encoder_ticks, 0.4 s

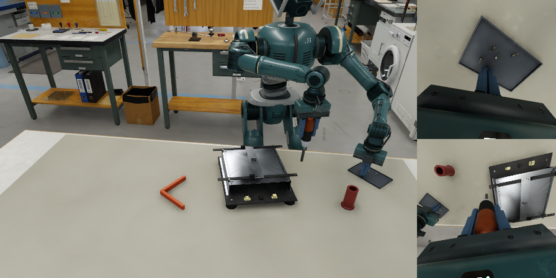R joints 100 16 -98 66 -79 90 49, 561 -84 266, -1 0 -100, 0 -100 0, 34. L joints 50 32 -61 74 57 -86 -8, 519 220 18, 0 -1 -100, 68 73 -1, 2. Torso joints 412. Base. Camera 1438 -528 822, -84 9 -53, 11 99 -2
3183,2231,933,2793,1150,3066,2601,34,2616,2413,1359,2893,2701,1074,1951,2,412,0,0,2048

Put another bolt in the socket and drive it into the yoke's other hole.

3175,2108,942,2719,1153,3065,2651,0,2593,2400,1457,2901,2775,1071,2142,0,412,0,0,2048
